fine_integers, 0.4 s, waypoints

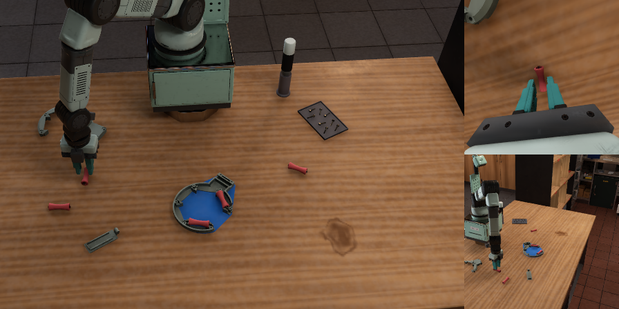R 297 -327 44, 0 0 -100, 15 99 0, 24. Camera 1486 -98 1429, -65 11 -75, 12 99 4
29690,-32693,4410,-2377,-31322,1,2400

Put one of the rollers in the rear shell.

29808,-32777,1830,-2379,-31353,-126,2400
